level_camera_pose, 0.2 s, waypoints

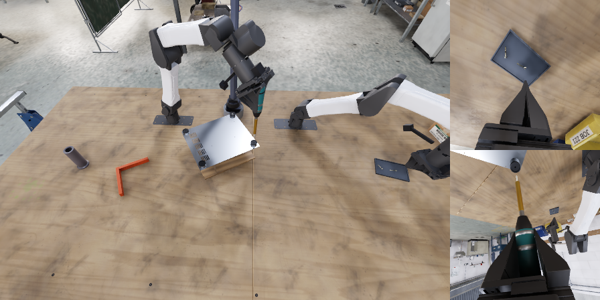R 88 447 534, 58 72 -37, 54 0 84, 33. L 649 657 434, -1 100 1, 99 1 15, 0. Camera 719, -3 78 62, 100 4 0
R522612384558572463554500584033 L662664359499600501599501515000

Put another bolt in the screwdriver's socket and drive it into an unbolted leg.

R522615384558572463555499584023 L662665359498600502600502506000
